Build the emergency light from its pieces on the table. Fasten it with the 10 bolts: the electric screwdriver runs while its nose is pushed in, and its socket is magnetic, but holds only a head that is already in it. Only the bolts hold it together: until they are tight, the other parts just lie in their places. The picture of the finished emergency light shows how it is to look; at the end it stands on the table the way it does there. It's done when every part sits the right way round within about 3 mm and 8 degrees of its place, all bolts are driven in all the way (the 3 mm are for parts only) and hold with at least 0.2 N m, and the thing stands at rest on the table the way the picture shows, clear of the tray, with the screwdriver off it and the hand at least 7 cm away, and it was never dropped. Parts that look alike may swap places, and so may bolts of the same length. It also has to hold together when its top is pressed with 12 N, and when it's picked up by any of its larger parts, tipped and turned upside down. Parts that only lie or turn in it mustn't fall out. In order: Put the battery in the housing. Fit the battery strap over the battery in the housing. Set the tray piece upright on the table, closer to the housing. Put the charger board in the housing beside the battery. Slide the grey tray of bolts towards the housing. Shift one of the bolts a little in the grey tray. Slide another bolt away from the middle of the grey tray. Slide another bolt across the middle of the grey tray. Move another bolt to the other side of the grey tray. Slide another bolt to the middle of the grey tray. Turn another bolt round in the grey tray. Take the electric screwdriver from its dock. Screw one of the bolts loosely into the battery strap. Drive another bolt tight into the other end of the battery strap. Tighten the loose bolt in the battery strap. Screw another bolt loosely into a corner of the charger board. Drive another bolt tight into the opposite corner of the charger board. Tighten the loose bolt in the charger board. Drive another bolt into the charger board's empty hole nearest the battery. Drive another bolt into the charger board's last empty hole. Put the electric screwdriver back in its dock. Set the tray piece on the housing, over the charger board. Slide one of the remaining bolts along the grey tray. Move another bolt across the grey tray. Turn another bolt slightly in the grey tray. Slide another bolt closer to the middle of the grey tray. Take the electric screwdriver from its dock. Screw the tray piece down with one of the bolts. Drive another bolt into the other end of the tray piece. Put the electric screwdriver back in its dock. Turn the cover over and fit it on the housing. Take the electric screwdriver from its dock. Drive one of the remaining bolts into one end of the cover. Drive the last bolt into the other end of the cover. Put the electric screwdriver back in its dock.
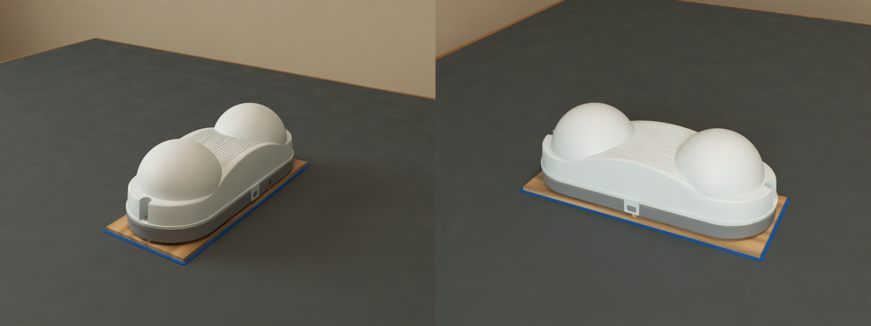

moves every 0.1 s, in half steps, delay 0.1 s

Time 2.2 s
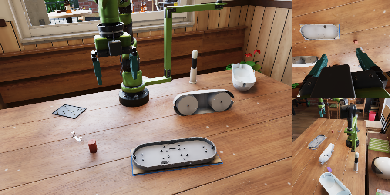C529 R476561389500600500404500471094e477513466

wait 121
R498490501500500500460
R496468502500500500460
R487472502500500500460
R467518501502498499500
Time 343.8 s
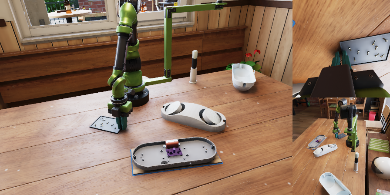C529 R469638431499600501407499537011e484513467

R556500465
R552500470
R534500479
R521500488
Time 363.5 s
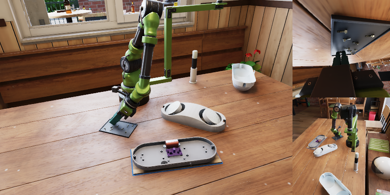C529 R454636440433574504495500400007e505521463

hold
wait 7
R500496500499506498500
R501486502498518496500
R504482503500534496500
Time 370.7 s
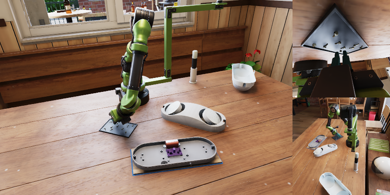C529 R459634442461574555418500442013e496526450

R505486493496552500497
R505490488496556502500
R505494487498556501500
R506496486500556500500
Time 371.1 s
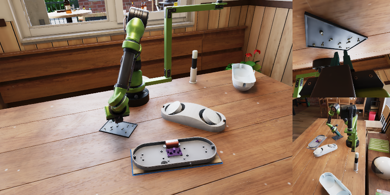C529 R460630440482576563403498475016e491526448

R507500488501556497500
R507504488501556497500
R505508488502554499500
R503516492502544499500
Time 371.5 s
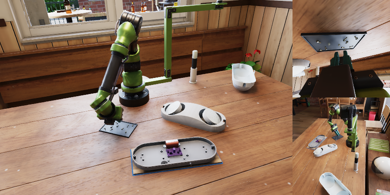C529 R461630437511575565402499518016e484529443

R503522496503532496500
R501514497501518497500
hold
R500500500
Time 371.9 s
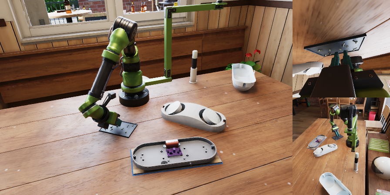C529 R462634435529574561409500542016e479533439

hold
hold
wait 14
R500504500
R500508500e508508494
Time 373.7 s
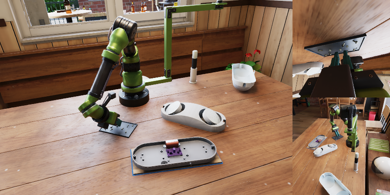C529 R462634435529574561409500542016e479533439

R500510500
R500508500
R500506500
R500502500
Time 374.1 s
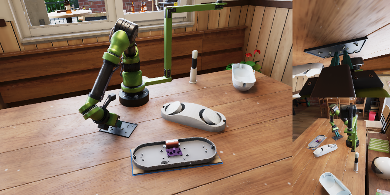C529 R462636435529574561409500542016e480534438

hold
R500500500500500500497
R500500500500500500496
R500500500500500500508
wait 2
R500500500500500500497
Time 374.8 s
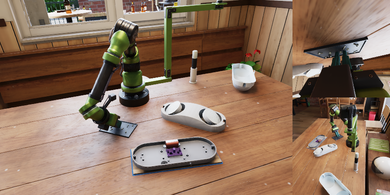C529 R462636435529574561409500542014e480535438

R500500500500500500497
hold
hold
R500500500500500500497
R500500500500500500497
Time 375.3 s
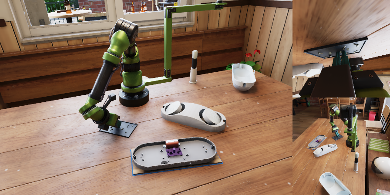C529 R462636435529574561409500542011e480535438

hold
hold
hold
hold
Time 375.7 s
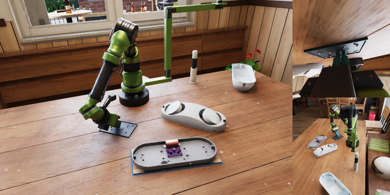C529 R462636435529574561409500542007e480535438

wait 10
R498498501500498500500
R492486502498488501500
R484478504498476501500
R472484507498462501500
R464496509498448501500
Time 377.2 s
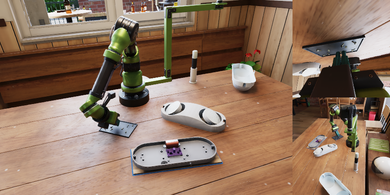C529 R461634436524575562407500536007e481533440

R460500509502442499500
R462504505504446500500
R475510504503464501500
R486514503500482500500
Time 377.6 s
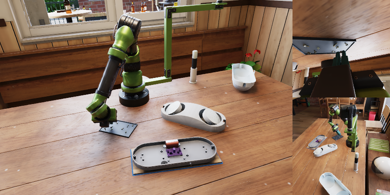C529 R452633438496574567400500494007e484532441

R495510503500494500500
hold
R500500500
hold
